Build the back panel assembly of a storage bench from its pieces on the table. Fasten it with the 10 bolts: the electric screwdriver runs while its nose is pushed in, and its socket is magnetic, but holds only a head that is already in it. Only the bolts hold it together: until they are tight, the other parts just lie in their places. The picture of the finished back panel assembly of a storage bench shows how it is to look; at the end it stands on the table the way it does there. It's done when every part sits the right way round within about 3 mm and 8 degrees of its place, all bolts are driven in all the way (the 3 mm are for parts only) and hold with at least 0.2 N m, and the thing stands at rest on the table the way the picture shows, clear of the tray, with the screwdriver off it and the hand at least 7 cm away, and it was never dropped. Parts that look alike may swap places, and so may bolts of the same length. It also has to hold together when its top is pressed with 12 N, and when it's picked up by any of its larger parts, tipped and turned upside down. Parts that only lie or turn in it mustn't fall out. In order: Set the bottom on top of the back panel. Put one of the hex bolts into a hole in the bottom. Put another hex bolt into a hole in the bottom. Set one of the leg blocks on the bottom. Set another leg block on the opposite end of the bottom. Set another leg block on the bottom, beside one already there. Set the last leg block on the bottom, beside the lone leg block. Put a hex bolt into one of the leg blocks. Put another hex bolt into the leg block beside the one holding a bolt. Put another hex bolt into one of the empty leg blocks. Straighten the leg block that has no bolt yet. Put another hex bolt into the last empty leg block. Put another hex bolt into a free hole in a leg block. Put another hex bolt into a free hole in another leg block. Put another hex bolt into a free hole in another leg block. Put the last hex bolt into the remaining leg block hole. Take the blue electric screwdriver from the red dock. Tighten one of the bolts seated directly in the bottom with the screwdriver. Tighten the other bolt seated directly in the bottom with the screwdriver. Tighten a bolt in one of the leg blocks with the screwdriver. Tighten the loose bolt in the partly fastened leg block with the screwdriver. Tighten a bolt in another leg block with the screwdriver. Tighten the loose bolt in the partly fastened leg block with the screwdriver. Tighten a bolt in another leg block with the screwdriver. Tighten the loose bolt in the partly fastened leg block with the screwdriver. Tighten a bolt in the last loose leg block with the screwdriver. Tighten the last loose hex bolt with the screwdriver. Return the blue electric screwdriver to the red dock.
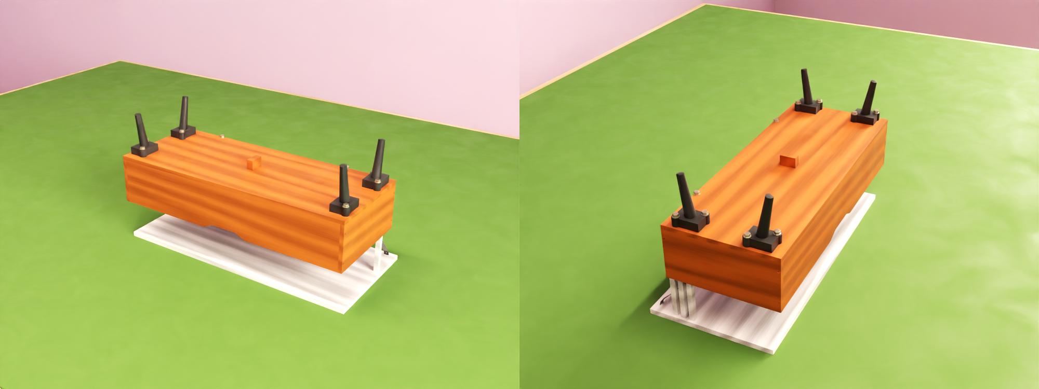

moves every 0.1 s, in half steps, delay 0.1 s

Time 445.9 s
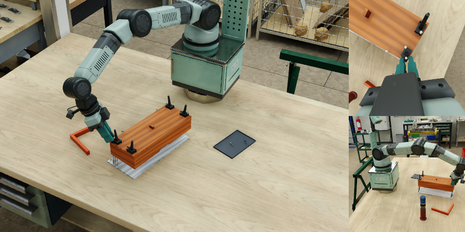C537 R444776582541591496498497400011e464694647

R492424500
R501416498500502500500
R534428489501506498500e524438505
R570454481501512498500
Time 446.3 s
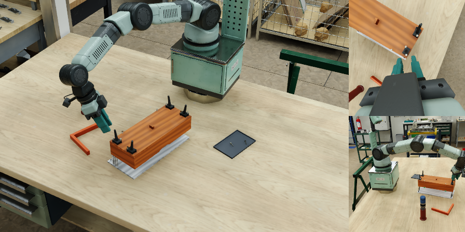C537 R443762582540591496498496400028e465687648

R592480479499520496500
R602496480499524496500
R607506484499528496500
R604510487499528496500
